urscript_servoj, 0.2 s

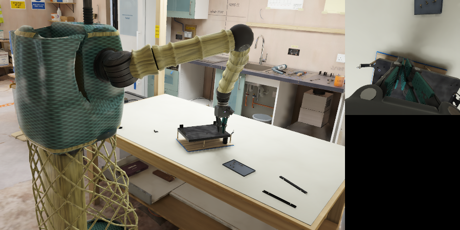R joints 114 38 31 102 103 49 -16, 719 -300 118, -3 -6 -100, -91 41 0, 7. Torso joints 751. Base. Camera -678 -1275 800, 67 66 -34, 71 -70 4
servoj([1.9870, 0.6547, 0.5479, 1.7818, 1.7973, 0.8539, -0.2740])
rq_move(240)
set_torso([0.751])
set_base([0.000, 0.000, 0.0000])

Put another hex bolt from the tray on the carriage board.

servoj([1.9717, 0.6523, 0.5666, 1.7729, 1.8025, 0.8354, -0.2944])
set_base([0.000, 0.000, 0.0004])
